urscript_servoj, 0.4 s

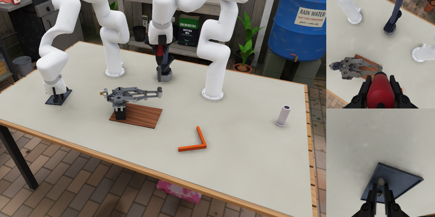R joints 7 18 -20 130 -13 47 -40, 442 -464 36, -28 -20 -94, 60 -80 0, 15. L joints 8 -19 16 112 23 99 55, 316 98 368, -32 -19 -93, -51 86 0, 37. Camera 1285 499 881, -72 -28 -64, -37 93 0
servoj([0.1206, 0.3087, -0.3435, 2.2773, -0.2222, 0.8165, -0.6968]) # right
rq_move(212) # right
servoj([0.1420, -0.3251, 0.2868, 1.9580, 0.4024, 1.7219, 0.9612]) # left
rq_move(149) # left

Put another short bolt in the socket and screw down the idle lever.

servoj([0.1176, 0.3222, -0.3413, 2.2771, -0.2191, 0.8010, -0.6969]) # right
servoj([0.1418, -0.3238, 0.2862, 1.9541, 0.4023, 1.7249, 0.9617]) # left
rq_move(175) # left
